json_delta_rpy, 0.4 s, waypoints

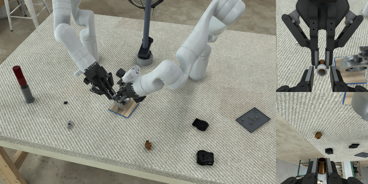R 523 -42 213, 24 65 -72, -94 33 -1, 13. L 539 3 230, -23 -68 -69, -95 32 0, 28. Camera 1250 253 989, -69 -16 -70, -23 97 0

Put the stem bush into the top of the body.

{"right": {"position": {"x": 0.0, "y": 0.0, "z": 0.1}, "grip": 0.08}, "left": {"grip": 0.23}}
